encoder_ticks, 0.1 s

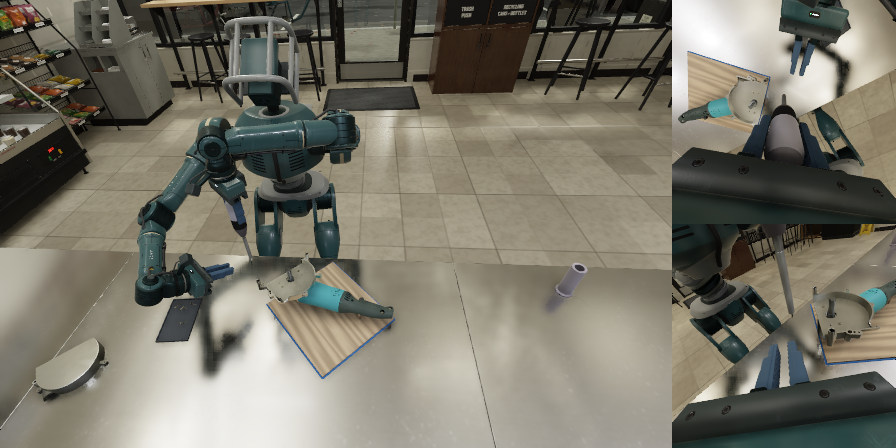R joints 64 31 -59 60 -52 110 -96, 455 -140 911, -63 66 -42, 73 69 0, 12. L joints 119 0 -93 73 -61 96 25, 421 -73 1086, 0 0 -100, -76 -66 0, 38. Torso joints 327. Base. Camera 1075 204 1618, -75 -2 -67, 2 100 -6
2781,2403,1372,2732,1456,3302,952,12,3405,2047,995,2877,1349,3139,2331,38,327,0,0,2048

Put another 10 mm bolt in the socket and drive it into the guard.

2781,2403,1372,2734,1455,3301,953,12,3393,2099,986,2901,1334,3141,2300,0,327,0,0,2048
